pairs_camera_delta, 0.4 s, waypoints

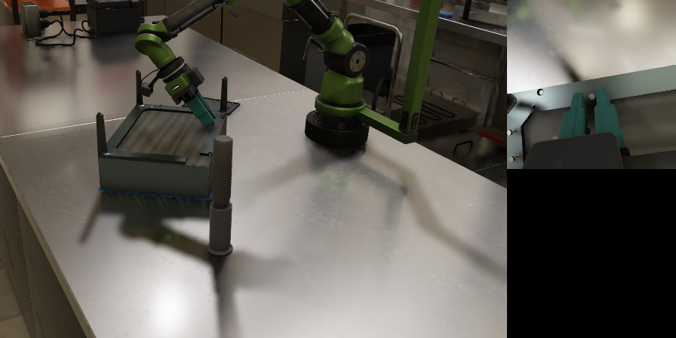R -107 -118 1354, 56 76 32, -8 44 -89, 12. Camera 604, 5 -89 -44

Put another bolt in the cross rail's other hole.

position x=-3 y=-141 z=+6 rotation rx=-1.2 ry=-23.1 rz=+7.7 grip=-1
